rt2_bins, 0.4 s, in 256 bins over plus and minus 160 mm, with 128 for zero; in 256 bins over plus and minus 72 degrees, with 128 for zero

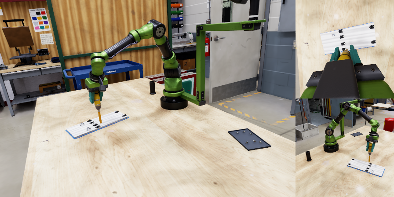R 473 31 155, 11 -41 -90, -97 -24 -1, 33. Camera 621 1013 473, -38 -86 -33, -90 43 -8

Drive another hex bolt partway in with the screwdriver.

0 123 129 128 128 129 129 255
